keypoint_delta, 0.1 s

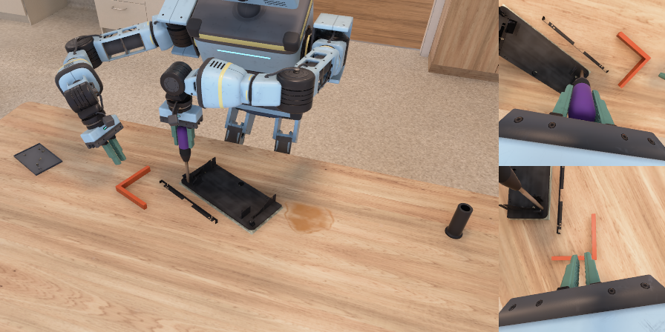R -379 828 1003, 38 90 -19, -46 1 -89, 12. L -180 767 1010, 1 100 0, -95 1 30, 34. Base. Camera 942, 1 65 76, 100 -1 0

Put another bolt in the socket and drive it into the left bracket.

R500500500 L501501502509500495491500501
